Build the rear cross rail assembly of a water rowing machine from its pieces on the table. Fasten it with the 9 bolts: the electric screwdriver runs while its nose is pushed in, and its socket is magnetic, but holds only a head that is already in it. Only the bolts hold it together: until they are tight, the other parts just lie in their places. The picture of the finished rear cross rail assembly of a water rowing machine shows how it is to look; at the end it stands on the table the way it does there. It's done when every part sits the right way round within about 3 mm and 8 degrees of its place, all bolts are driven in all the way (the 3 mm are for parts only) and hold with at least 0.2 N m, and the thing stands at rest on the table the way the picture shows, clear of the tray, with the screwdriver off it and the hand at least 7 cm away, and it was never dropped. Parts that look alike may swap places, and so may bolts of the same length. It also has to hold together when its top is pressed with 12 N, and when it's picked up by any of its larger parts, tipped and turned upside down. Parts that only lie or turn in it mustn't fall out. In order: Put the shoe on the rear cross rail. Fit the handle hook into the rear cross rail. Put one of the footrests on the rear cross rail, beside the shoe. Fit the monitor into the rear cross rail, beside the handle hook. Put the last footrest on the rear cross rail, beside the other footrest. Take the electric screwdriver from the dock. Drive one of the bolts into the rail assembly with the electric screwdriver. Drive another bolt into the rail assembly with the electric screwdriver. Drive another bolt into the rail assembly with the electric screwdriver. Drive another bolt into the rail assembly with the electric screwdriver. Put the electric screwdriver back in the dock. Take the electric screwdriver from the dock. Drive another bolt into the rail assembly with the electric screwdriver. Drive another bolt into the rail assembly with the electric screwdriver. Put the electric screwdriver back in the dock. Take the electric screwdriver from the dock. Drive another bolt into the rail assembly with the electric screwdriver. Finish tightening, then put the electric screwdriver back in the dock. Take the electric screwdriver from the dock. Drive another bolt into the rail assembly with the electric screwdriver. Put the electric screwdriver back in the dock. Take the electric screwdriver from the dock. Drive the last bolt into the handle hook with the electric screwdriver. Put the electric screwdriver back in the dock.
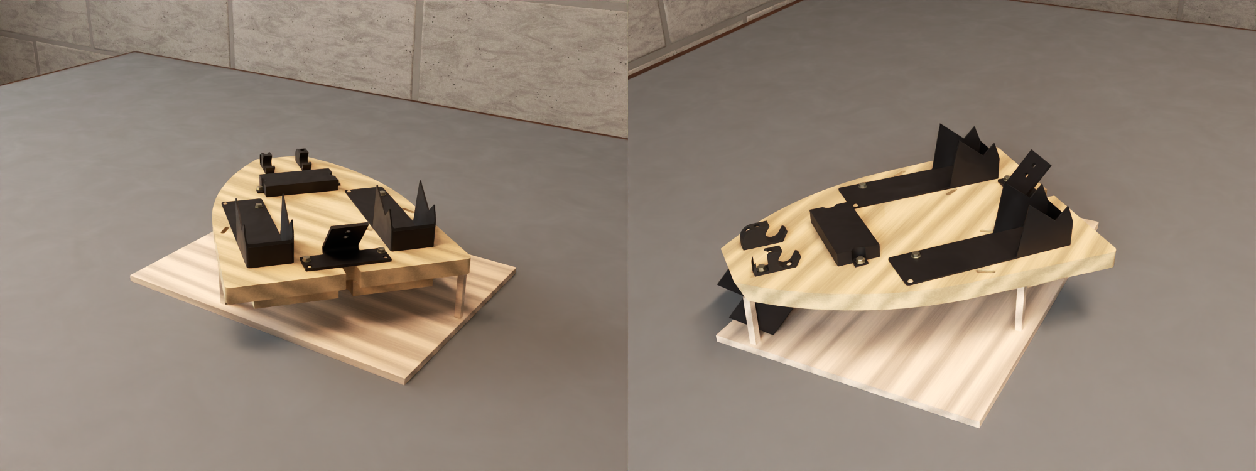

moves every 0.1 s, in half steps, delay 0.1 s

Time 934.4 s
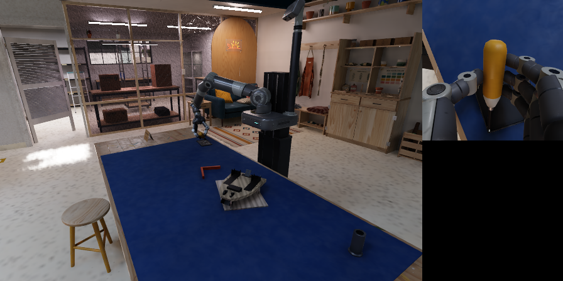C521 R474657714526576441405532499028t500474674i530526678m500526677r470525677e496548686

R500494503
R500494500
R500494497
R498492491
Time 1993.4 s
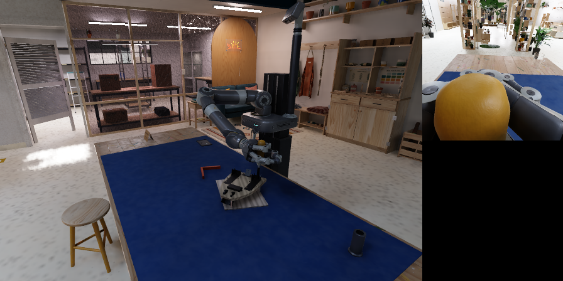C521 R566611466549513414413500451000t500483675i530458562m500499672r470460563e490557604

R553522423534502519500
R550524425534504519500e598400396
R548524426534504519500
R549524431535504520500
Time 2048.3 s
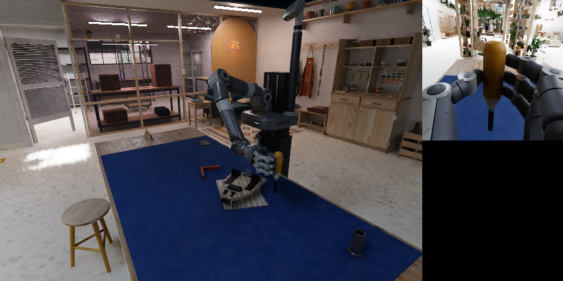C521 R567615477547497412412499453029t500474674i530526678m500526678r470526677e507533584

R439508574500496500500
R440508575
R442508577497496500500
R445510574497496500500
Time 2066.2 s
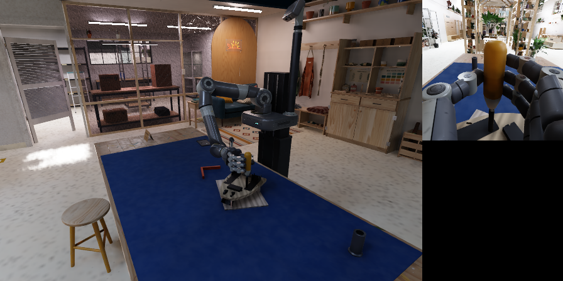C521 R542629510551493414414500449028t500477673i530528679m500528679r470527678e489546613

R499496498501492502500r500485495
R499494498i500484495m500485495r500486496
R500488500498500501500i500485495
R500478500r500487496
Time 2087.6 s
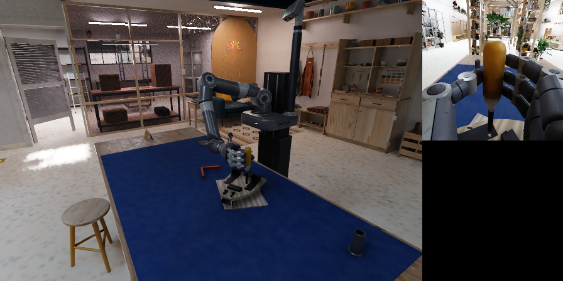C521 R541623510555494416416499445029t500474674i530526678m500526678r470526677e490540613

Ri500485495
hold
hold
Rm500487496
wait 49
R498496501
R495494504501502502500
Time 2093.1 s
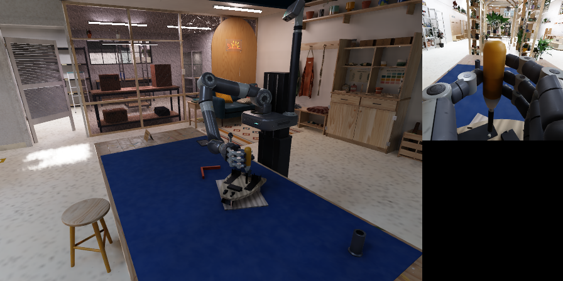C521 R541623510555494416416499445029t500474674i530526678m500526678r470526677e490540613

R486492511503502500500
R470490527506504501500
R455494543510506502500
R442498556511506504500
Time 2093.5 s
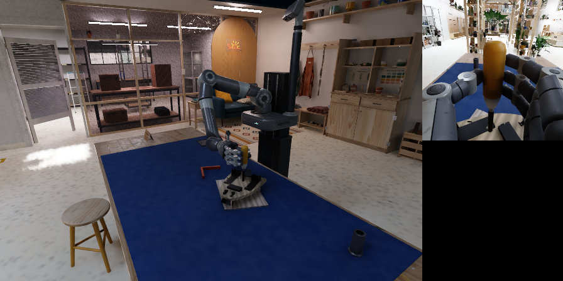C521 R535622516552499414414501448029t500474674i530526678m500526678r470526677e491533618

R434502565512508505500
R434506570514508504500
R435508572514508504500
R438510569514508504500e512466534
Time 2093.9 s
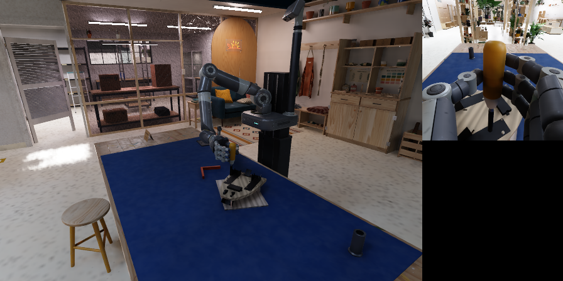C521 R522623529547508412412503453029t500474674i530526678m500526678r470526677e493526626

R441510572514508504500
R443510576513508503500
R446510579513508503500
R447510580513508503500i500486496
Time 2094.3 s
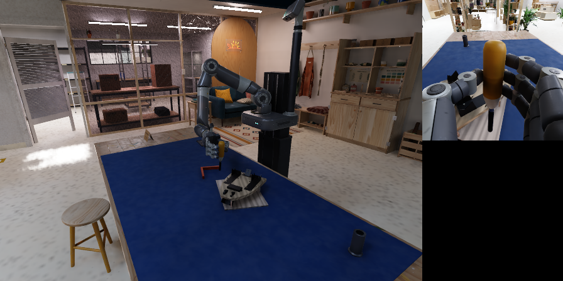C521 R508626546540519410409505460029t500474674i530526678m500526678r470526677e495519635

R449508583514508504500
R452510584515508503500
R455514584514508501500
R458516584513508503500e509488524
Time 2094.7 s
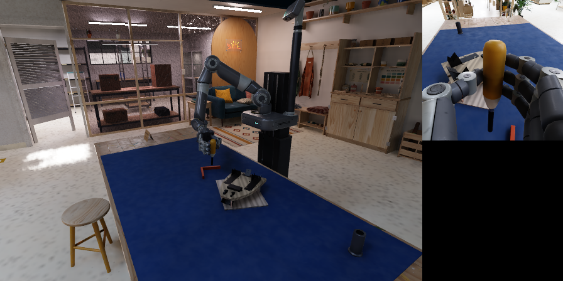C521 R496629567533530411406507468029t500474674i530526678m500526678r470526677e499513645

R459514586513508503500
R462510586514508501500
R465508589514508501500
R469508588514508501500
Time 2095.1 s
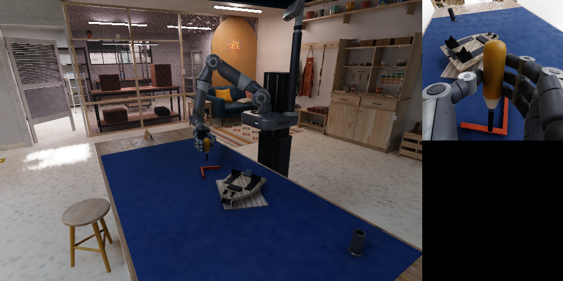C521 R487632587526540412404509475029t500474674i530526678m500526678r470526677e501511651

R470510587513508500500
R472514585513508500500
R473514590516508500500
R476512590516508500500
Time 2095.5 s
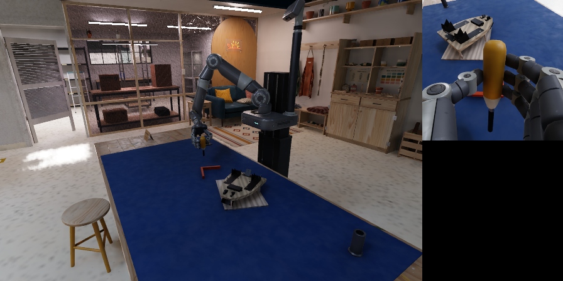C521 R481635607521549415402511483029t500474674i530526678m500526678r470526677e503509657

R479512590514508501500
R483514592513510500500
R484514594514510499500
R484516591514508499500e501506514
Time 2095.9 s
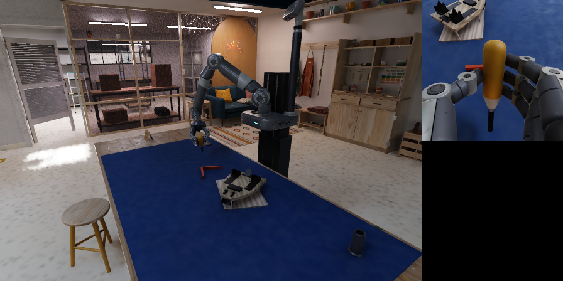C521 R476639628515558420401513491029t500474674i530526678m500526678r470526677e505510663

R484516591514508499500
R490518591514508499500
R494518593516508500500
R495520595516508500500
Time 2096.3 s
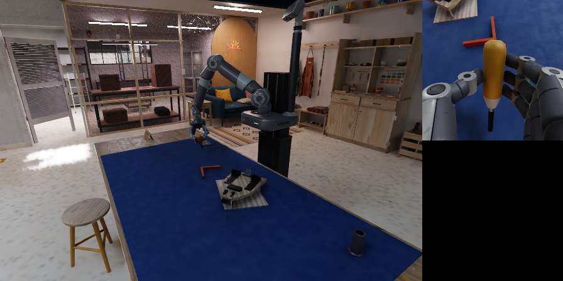C521 R474642646511565425401514498029t500474674i530526678m500526678r470526677e505511666

R496520592514510499500
R501520592516510497500
R503520591516510497500
R506518586514508499500
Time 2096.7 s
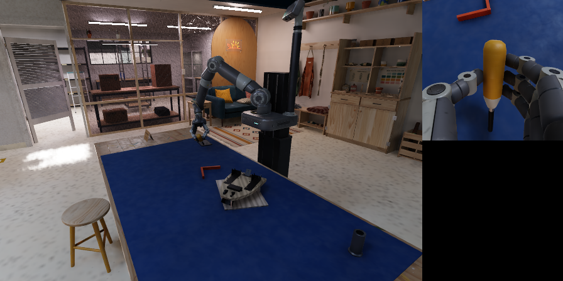C521 R473648669506574433402516508028t500474674i530526678m500526678r470526677e505515673

R507520575513506497500
R507520556510506497500
R505520537507504499500
R502516519e491514502
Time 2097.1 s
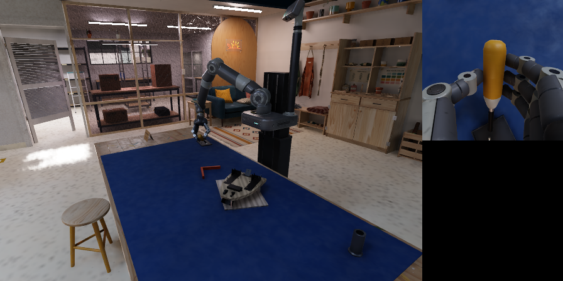C521 R475653683505578438402517513028t500474674i530526678m500526678r470526677e504519678

R499512506
R499506498
hold
R501498502502502499500
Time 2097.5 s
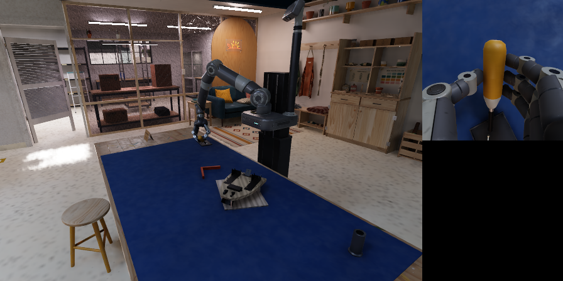C521 R475655683505578438402516513028t500474674i530526678m500526678r470526677e503520677

hold
hold
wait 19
Rr500488497
hold
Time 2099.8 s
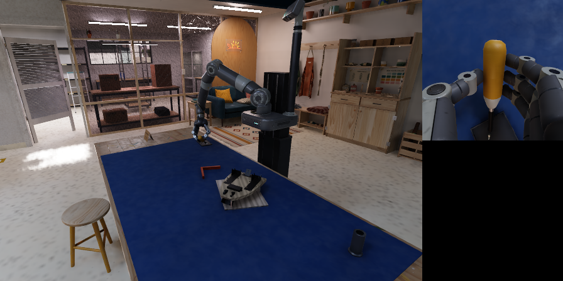C521 R475655684505579438402517514028t500474674i530526678m500526678r470526677e503520677

hold
Rm500486496r500487496
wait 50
Rr500486495
hold
hold
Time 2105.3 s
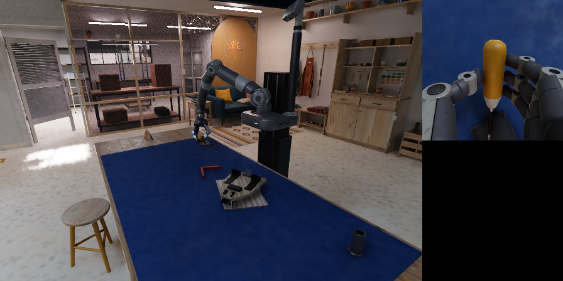C521 R475655684505579438402517514028t500474674i530526678m500526678r470526678e503520677

Rr500487496
hold
hold
hold
hold
hold
hold
hold
hold
hold
hold
hold
hold
hold
hold
hold
hold
hold
hold
Ri500487496
hold
hold
hold
hold
hold
hold
hold
hold
hold
hold
hold
hold
hold
hold
hold
hold
hold
hold
Rm500486495
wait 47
R501500502
R504506507
R506510513503500500500
R506510516
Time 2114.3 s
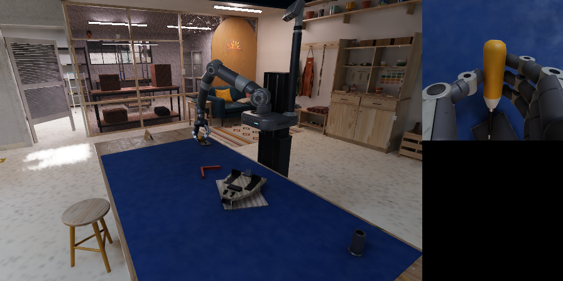C521 R475656685505579439402517514028t500474674i530526678m500526678r470526678e503521678

R503508513
R502504509
R502500506
R504500507
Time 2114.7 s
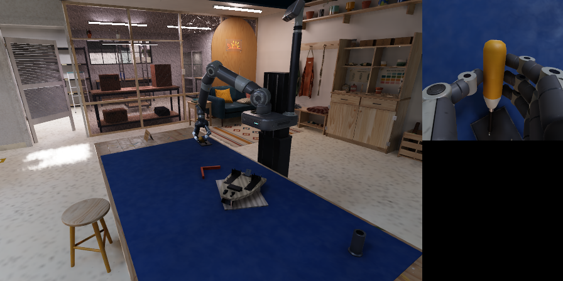C521 R476658687505579439402517514028t500474674i530526678m500526678r470526678e503523679

R505500509
R505498509
R505498512
R506498513
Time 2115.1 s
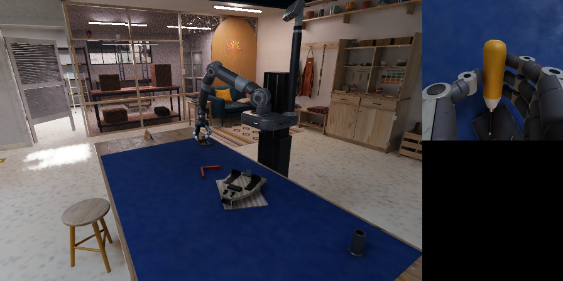C521 R477658689505579439402517514028t500474674i530526678m500526678r470526678e503523681

R507500518
R508498519
R508496519
R507498518
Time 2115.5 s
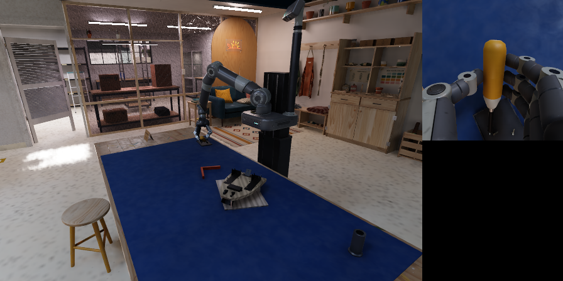C521 R478658693505579439402517514028t500474674i530526678m500526678r470526678e504524683

R507500515
R505498512
R503496510
R504498507
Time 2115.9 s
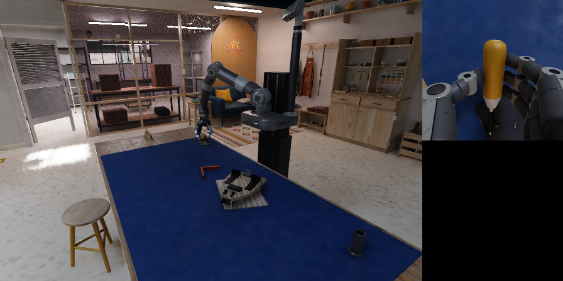C521 R480658696505579439402517514028t500474674i530526678m500526678r470526678e505524685

R507498505500494500500
R517498502500482500500
R526498497500472500500
R532498497500466500500
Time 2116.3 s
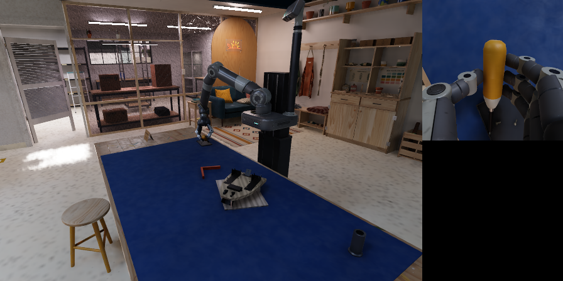C521 R483658697510579440402517505028t500474674i530526678m500526678r470526678e505525685

R527498501500470500500
R517498504499480498500
R508500506499488498500
R499500508
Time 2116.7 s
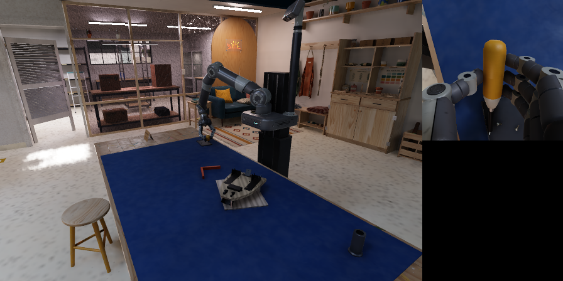C521 R488658698522579443402517486028t500474674i530526678m500526678r470526678e504525684

R496498511
R496498514
R494498518
R492498519
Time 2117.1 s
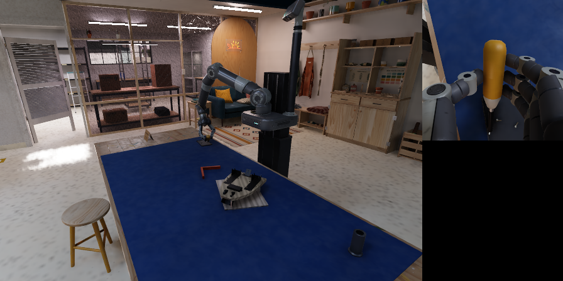C521 R487658700523579443403517485028t500474674i530526678m500526678r470526678e504527686

R491498520
R491498520
R492500519
R492500519
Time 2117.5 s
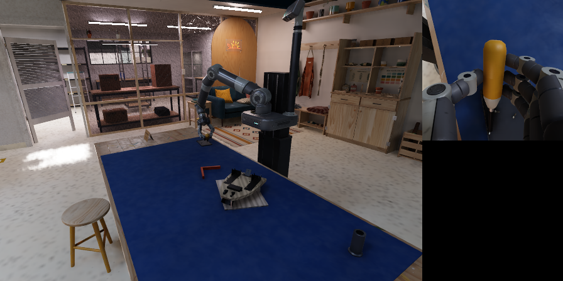C521 R485658705523579443403517485028t500474674i530526678m500526678r470526678e504529688

R492500519
R492500519
R492498519
R492498519
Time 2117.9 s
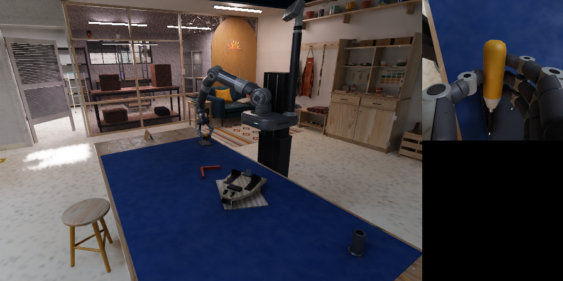C521 R483658709523579443403517485028t500474674i530526678m500526678r470526678e504532690

R493498516
R495498512
R496498508
R498498507
